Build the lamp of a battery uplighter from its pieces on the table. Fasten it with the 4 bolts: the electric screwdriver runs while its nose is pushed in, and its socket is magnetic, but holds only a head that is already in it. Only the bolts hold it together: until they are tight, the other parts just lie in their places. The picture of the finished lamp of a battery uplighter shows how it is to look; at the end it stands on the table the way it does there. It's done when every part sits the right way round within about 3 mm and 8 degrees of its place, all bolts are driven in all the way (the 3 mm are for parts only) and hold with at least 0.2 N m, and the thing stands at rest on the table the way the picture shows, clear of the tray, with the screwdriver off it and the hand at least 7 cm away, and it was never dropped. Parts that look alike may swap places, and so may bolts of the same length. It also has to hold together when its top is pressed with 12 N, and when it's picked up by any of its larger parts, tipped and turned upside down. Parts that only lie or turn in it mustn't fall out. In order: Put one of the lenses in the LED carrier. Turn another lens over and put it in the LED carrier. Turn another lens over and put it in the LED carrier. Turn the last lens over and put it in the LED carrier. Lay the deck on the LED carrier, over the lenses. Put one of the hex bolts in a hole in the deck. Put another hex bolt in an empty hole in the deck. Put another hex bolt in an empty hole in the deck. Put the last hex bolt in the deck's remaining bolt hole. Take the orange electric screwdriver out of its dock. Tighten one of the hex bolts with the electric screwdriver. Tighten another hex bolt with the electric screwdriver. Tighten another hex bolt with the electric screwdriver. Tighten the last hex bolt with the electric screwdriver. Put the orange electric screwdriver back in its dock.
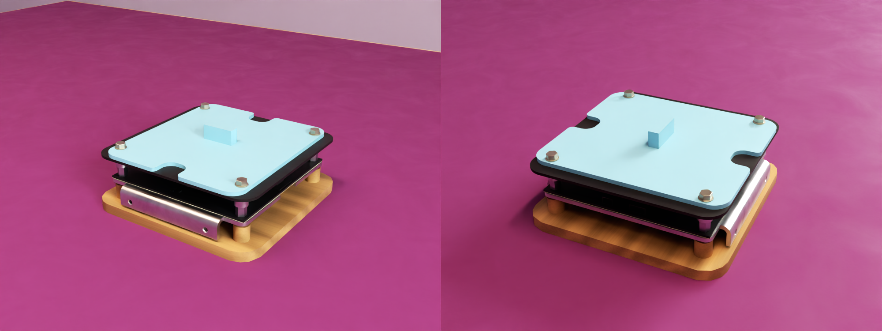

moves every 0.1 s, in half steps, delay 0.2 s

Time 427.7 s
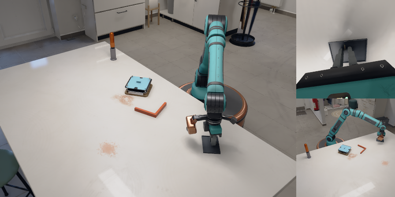C534 R580730495509600500503499400015

R501496502
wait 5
R500498503500500500485
hold
hold
hold
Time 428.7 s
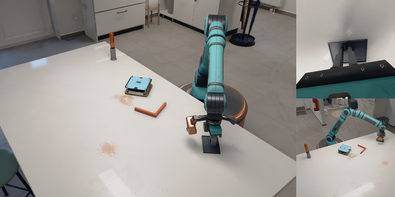C534 R580730495509600499503499400009

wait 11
R501494502
R501492502
R501482502
R501470504
R492456515498500504500
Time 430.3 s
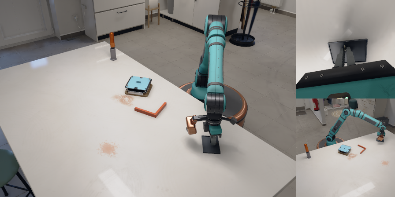C534 R580730495509600500503499400008

R479444528499500508500
R464442547499500517500
R452444564500500524500
R441452579501500528500
